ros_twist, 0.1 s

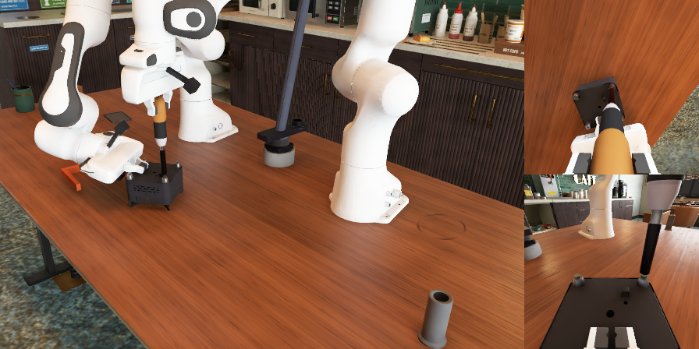R 451 -55 854, -59 77 -25, 79 61 0, 5. L 436 37 1036, 1 -3 -100, 92 39 0, 34. Camera 975 980 1368, -61 -66 -43, -74 67 1

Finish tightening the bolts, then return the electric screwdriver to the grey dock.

right_twist: {linear: {x: 0.000, y: -0.001, z: 0.000}, angular: {x: 0.00, y: 0.00, z: 0.00}}
right_gripper: {position: 0.008}
left_twist: {linear: {x: -0.002, y: 0.002, z: -0.007}, angular: {x: 0.00, y: 0.00, z: 0.00}}
left_gripper: {position: 0.028}
